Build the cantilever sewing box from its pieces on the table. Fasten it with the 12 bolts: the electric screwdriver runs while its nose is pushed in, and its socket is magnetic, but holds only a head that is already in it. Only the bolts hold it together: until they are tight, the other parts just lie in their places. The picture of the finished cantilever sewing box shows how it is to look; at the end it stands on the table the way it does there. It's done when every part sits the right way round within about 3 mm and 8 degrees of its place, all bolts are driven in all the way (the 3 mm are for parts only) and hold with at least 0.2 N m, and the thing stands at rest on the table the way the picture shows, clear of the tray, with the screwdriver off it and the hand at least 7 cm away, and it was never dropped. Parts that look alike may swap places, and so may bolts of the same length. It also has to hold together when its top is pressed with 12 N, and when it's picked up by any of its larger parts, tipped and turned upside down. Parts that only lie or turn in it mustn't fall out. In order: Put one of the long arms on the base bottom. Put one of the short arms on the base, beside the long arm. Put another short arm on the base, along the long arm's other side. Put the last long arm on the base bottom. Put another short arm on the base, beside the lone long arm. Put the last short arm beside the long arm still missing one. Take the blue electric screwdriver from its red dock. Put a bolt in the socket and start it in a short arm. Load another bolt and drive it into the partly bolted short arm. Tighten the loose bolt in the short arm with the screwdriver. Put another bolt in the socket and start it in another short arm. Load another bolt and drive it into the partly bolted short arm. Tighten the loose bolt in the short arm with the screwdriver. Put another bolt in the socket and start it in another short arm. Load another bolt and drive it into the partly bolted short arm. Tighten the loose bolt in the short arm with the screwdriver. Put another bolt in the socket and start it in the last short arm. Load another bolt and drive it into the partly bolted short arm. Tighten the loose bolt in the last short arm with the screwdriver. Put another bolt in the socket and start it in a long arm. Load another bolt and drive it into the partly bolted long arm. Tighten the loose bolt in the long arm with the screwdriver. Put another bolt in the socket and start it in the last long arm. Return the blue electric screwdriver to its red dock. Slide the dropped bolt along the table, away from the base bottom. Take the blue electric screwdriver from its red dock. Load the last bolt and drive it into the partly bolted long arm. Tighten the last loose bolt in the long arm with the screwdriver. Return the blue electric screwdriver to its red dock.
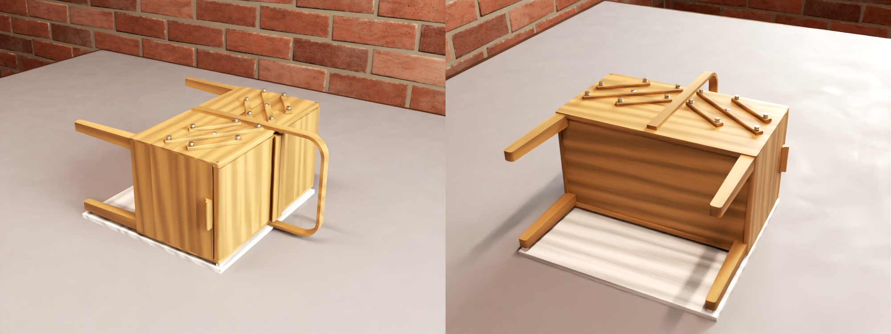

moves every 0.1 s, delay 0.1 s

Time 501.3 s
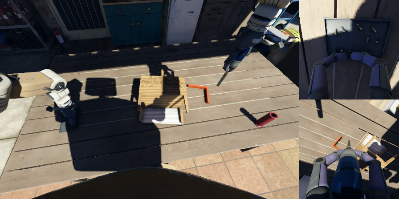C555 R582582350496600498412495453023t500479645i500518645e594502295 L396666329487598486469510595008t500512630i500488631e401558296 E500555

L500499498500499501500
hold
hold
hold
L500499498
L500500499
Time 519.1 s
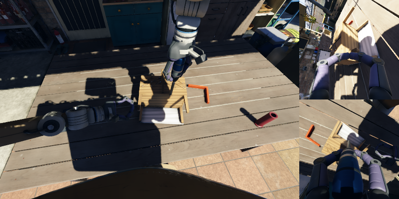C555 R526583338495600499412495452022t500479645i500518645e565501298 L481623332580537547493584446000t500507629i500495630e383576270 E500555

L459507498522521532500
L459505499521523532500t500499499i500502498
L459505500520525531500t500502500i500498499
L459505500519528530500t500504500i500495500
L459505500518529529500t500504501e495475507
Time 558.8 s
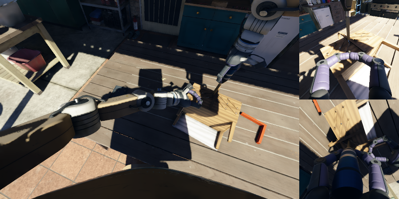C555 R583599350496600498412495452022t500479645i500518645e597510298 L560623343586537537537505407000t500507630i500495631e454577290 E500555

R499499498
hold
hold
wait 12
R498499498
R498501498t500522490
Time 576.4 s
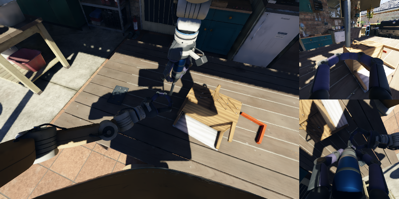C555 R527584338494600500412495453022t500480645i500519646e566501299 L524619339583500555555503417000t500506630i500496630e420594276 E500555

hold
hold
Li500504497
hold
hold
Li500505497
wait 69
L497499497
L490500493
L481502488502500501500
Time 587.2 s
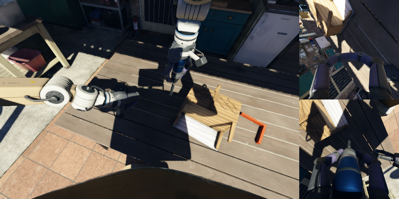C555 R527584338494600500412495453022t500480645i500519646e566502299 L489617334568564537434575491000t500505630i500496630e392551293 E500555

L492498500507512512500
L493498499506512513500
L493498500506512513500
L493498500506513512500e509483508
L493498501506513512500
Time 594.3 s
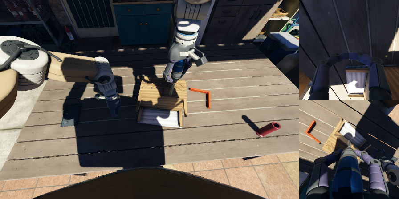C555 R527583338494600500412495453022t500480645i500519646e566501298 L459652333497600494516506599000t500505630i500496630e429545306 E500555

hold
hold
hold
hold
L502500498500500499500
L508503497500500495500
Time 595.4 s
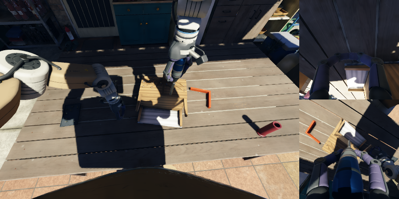C555 R527583338494600500412495453022t500480645i500519646e566501298 L467658332516598493517504598000t500505630i500496630e425554305 E500555

L518508496499500488500
L517508497499500490500
L514509497500500493500
L513510497500500496500
L510509497
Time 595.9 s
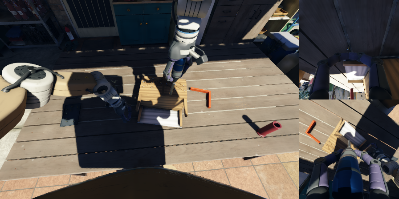C555 R527583338494600500412495453022t500480645i500519646e566501298 L475663331531595491518504598000t500505630i500496630e425560303 E500555

L508506497
L504502497
hold
L500498499
hold
hold
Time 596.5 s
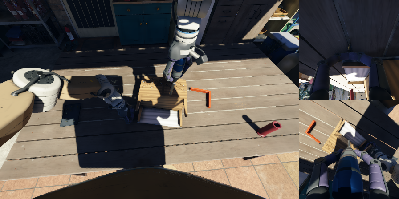C555 R527583338494600500412495453022t500480645i500519646e566501298 L478666330531595491518504598000t500505630i500496630e429563302 E500555

hold
L500500498
L500501498
L500501498
L500501499
L500501498
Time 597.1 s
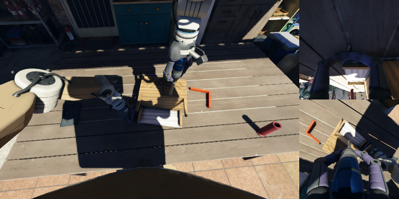C555 R527583338494600500412495453022t500480645i500519646e566501298 L478667330531595491518504598000t500505630i500496630e429563302 E500555

L500501498
L500501498
L500502499
L500502499
L500498498
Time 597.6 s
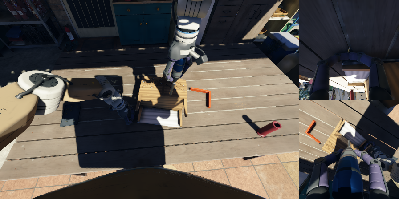C555 R527583338494600500412495453022t500480645i500519646e566501298 L478668330531595491518504598000t500505629i500496630e430565301 E500555

hold
L500498499i500505498
hold
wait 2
L499498498
L496498499
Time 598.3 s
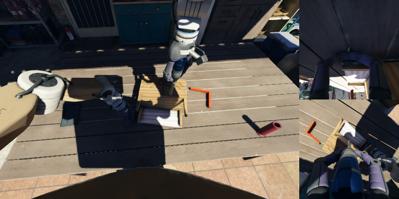C555 R527583338494600500412495453022t500480645i500519646e566501298 L478668330531595491518504598000t500505630i500496630e430564301 E500555

L493498499
L491498499
L491498500
L492499500
L491499500
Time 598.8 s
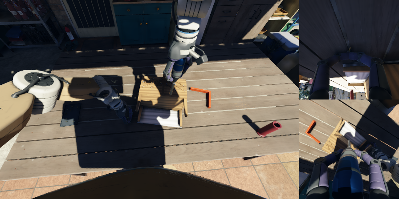C555 R527583338494600500412495453022t500480645i500519646e566501298 L474668331531595491518503598000t500505630i500496630e427564301 E500555

L491498499
L491498499
L492498499
L492498500
L492498500
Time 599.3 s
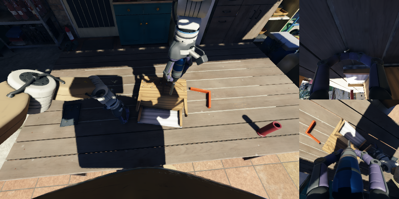C555 R527583338494600500412495453022t500480645i500519646e566501298 L470668331531595491518503598000t500505630i500496630e425564301 E500555

L491498500
L492498499
L492498499
L492499499
L492499499
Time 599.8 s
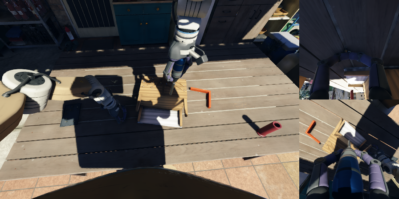C555 R527583338494600500412495453022t500480645i500519646e566501298 L466668332531595491518504598000t500505630i500496630e422563301 E500555

L492498499
L491498499
L492498500
L493498500
hold
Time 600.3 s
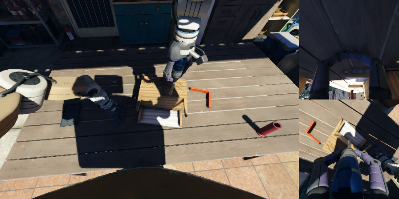C555 R527583338494600500412495453022t500480645i500519646e566501298 L461668332531595491518504598000t500505630i500496630e419563301 E500555

L498499499
hold
hold
L500498498t500498499i500504498
L501493498500500504500t500497499i500505498
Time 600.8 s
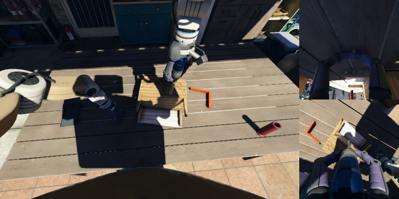C555 R527583338494600500412495453022t500480645i500519646e566501298 L460668333531595491518503598000t500505630i500496630e419563301 E500555

L502486498501500510500
L503478498502500515500t500499499i500503498
L503475498502500519500t500501499i500499499
L502476498502500518500t500506500i500493500
L502479498502500515500t500506500i500492500
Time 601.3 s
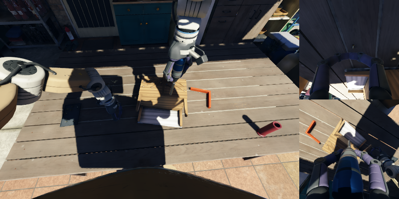C555 R527583338494600500412495453022t500480645i500519646e566501298 L460661333513599493517504598000t500506630i500496630e423555304 E500555

L500486499501500510500
L500493499
hold
hold
hold
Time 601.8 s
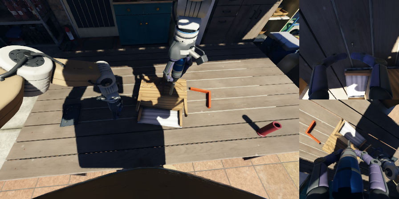C555 R527583338494600500412495453022t500480645i500519646e566501298 L460656333498600495516505599008t500512630i500488630e429550306 E500555

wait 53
L500498499
L501497502
L502496505500498500500
L502503505
L501511503
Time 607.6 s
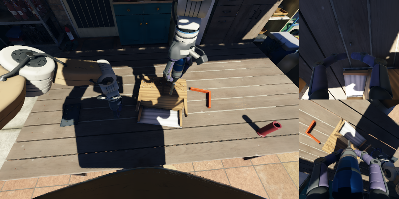C555 R527583338494600500412495453022t500480645i500519646e566501298 L461656335498600495514505599008t500512630i500488630e432551306 E500555

L500514501
L500511500
L500506499
hold
hold
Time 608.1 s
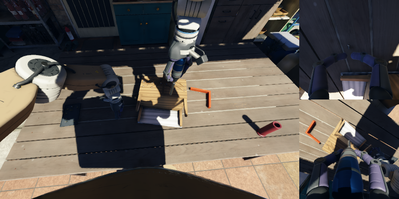C555 R527583337494600500412495453022t500480645i500519646e566501298 L461661336498600495514505599008t500512630i500488630e435556304 E500555

hold
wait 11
L499501498501499503500
L498507498501498507500
L497512498501498511500
L496514498501498513500e548530480
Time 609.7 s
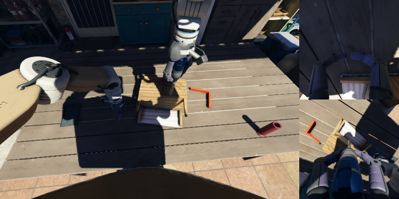C555 R527583338494600500412495453022t500480645i500519646e566501298 L460664336492600495512505599008t500512630i500488630e442559302 E500555

L498509499502498510500
hold
L499498498501500502500
hold
hold
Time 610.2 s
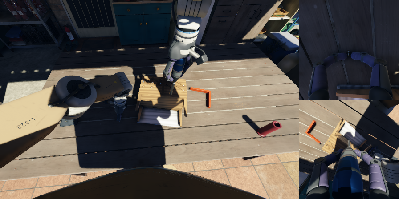C555 R527583338494600500412495453022t500480645i500519646e566501298 L459667336481598496510506599008t500512630i500488630e452566297 E500555

hold
L499499497
L499501497
L499501496
L499500497
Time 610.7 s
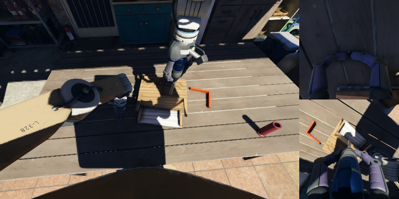C555 R527583338494600500412495453022t500480645i500519646e566501298 L459668336481598496510506599008t500512630i500488630e454567296 E500555

L499500497
L499497497
Lt500501501i500500501
hold
hold
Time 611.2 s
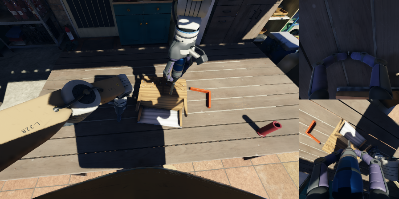C555 R527583338494600500412495453022t500480645i500519646e566501298 L459668336481598497510505599008t500512630i500488631e454567296 E500555

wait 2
Lt500495500i500505500
L499497496
Li500505500
Lt500496500i500505500
Lt500500499i500502499
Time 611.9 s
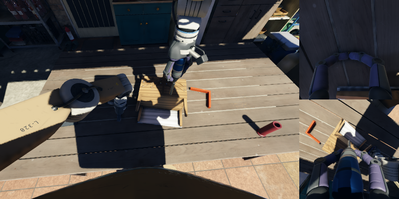C555 R527583338494600500412495453022t500480645i500519646e566501298 L459668336481598497510505599000t500508630i500492631e453567296 E500555

Lt500498498i500505497
Lt500498498
hold
hold
hold
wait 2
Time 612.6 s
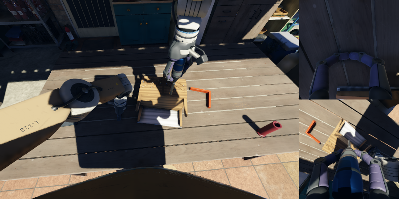C555 R527583338494600500412495453022t500480645i500519646e566501298 L459668336481598497510505599000t500507630i500494630e453567296 E500555

hold
L498493496500499500500
L498488496500498500500
L497480497502493496500
L498473497505486490500
L498462499508477483500
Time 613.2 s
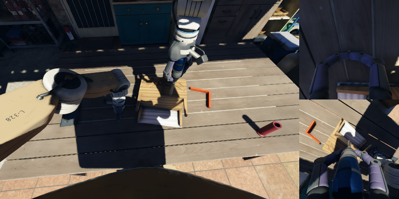C555 R527583338494600500412495453022t500480645i500519646e566501298 L459663336484599498503503600000t500507630i500494630e446562300 E500555

L497455497508469477500
L499451497506465474500
L501454497504465473500t500497498
L504461497500465473500
L507466497498466473500
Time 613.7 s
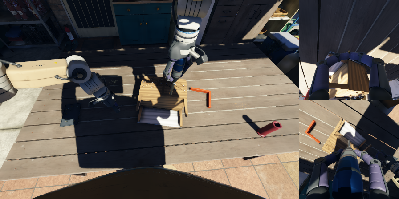C555 R527583337494600500412495453022t500480645i500519646e566501298 L462640337523596513449501586000t500507630i500494630e406552300 E500555

L511473496495468475500
L514476496493469475500
L517480495492471475500
L519483494491472476500
L521487493490473477500
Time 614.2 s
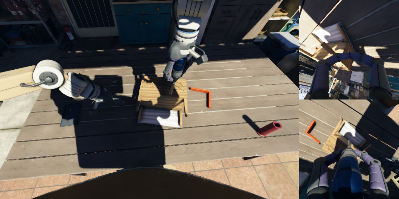C555 R527583338494600500412495453022t500480645i500519646e566501298 L469626337553581525419538545000t500507630i500494630e389557289 E500555

L522490493489475478500
L523492494488477478500
L523492494487478478500
L523492494486479477500
L523492493486480477500e502517490
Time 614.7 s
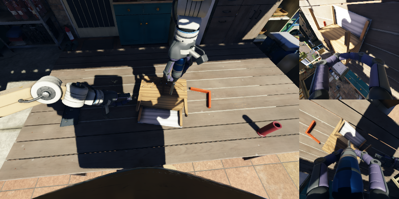C555 R527583338494600500412495453022t500480645i500519646e566501298 L480620337568564536432573497000t500507630i500494630e386566282 E500555

L524491493485481476500
L524492493484482476500
L523493493483483475500
L522493493483484476500
L523492493482485475500
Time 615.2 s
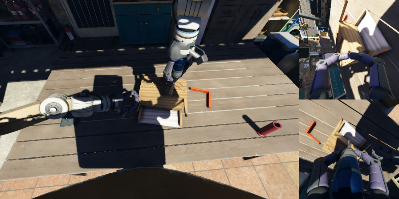C555 R527583338494600500412495453022t500480645i500519646e566501298 L491616335578542546481586453000t500507630i500494630e388578275 E500555

L524492494482487475500
L524493494482488474500
L523493494481489474500
L524492494480491474500
L524492495480492474500
